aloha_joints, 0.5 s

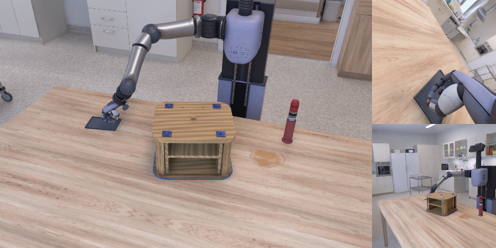R joints 90 63 54 71 -118 -55 100, 505 -492 36, -2 5 -100, 30 -95 -5, 0, tips 15 34 90, 16 45 91, 6 37 59, -8 35 52. Torso joints 779. Base. Camera 1632 247 912, -79 -26 -56, -32 95 1
[1.572, 1.100, 0.941, 1.236, -2.065, -0.965, 1.750, 0.00, 0.015, 0.034, 0.090, 0.016, 0.045, 0.091, 0.006, 0.037, 0.059, -0.008, 0.035, 0.052, 0.779, 0.000, 0.000, 0.000]

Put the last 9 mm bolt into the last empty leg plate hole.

[1.840, 1.134, 0.945, 1.571, -2.099, -1.232, 1.751, 0.00, 0.014, 0.035, 0.089, 0.016, 0.044, 0.090, 0.006, 0.037, 0.058, -0.008, 0.035, 0.052, 0.770, 0.000, 0.000, 0.000]
